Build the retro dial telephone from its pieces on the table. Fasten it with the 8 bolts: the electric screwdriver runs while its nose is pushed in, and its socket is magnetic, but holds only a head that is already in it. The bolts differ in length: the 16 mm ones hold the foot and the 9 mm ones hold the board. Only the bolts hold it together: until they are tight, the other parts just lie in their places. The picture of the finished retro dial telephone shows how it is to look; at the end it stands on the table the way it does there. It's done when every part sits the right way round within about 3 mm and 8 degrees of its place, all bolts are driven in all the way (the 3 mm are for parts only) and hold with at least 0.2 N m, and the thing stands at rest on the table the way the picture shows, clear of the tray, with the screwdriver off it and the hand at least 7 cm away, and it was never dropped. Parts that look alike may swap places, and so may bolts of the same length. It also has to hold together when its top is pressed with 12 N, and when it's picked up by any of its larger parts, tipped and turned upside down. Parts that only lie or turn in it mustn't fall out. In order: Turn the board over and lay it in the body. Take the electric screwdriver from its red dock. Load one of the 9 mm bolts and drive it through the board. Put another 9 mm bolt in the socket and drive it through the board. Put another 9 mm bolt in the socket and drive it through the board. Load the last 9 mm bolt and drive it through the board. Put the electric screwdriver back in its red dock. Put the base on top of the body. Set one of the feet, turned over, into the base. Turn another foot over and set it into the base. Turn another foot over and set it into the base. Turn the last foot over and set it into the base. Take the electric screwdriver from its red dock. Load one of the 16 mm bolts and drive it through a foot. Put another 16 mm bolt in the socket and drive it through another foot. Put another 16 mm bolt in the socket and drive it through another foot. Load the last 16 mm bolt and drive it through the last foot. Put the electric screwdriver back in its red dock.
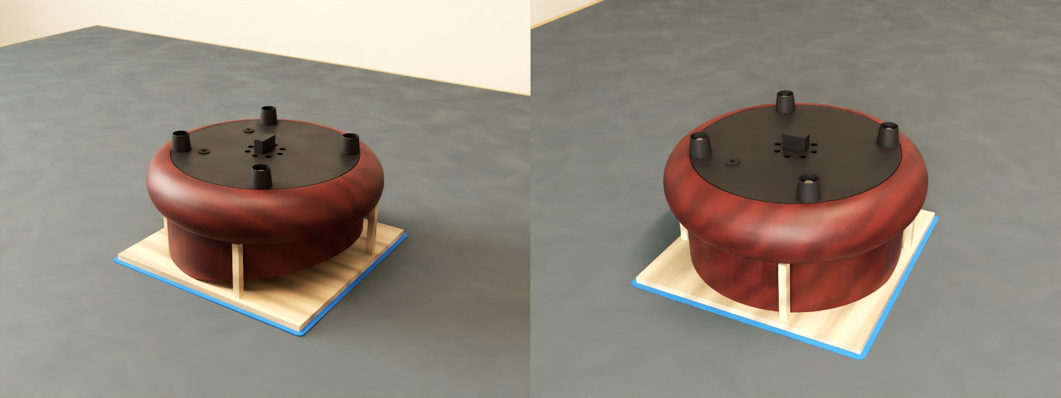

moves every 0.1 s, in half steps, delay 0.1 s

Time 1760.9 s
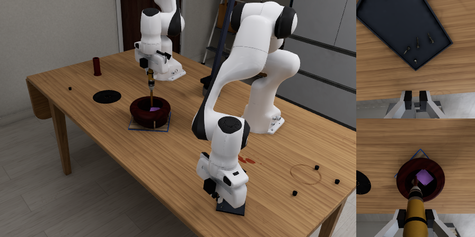C532 R474659594499600499566500425030e483551698 L538700444495600497557500418012e574574528

R500500497
hold
R502500499
R502500499
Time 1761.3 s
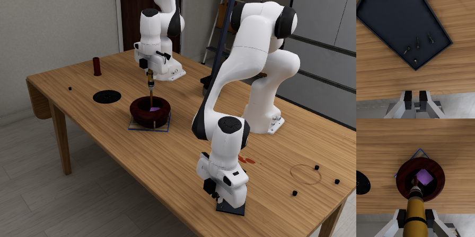C532 R474660594499600499566500425030e482551697 L538700444495600497557500418012e574574528

R501502502
hold
hold
R500500500
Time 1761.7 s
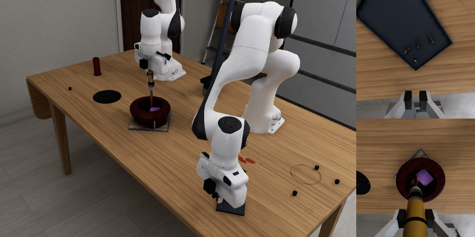C532 R474660594499600499566500425030e482551697 L538700444495600497557500418012e574574528

R500502500
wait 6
R499500498
R496500498
R498500497
R500500497
